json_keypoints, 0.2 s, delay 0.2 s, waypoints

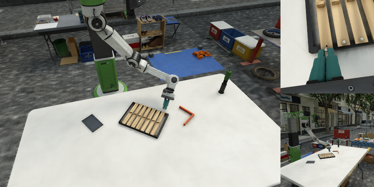R 623 384 47, 49 -41 -76, -64 -77 0, 6. Base. Camera 1449 8 1032, -71 16 -68, 24 97 -3
{"arm": {"points": [563.6, 433.8, 139.1, 631.4, 394.3, 47.3, 614.7, 374.3, 47.3]}, "base": [0.0, 0.0, 0.000]}

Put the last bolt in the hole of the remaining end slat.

{"arm": {"points": [566.0, 432.4, 136.9, 631.7, 390.5, 45.0, 618.8, 375.0, 45.1]}, "base": [-0.2, 0.0, 0.000]}
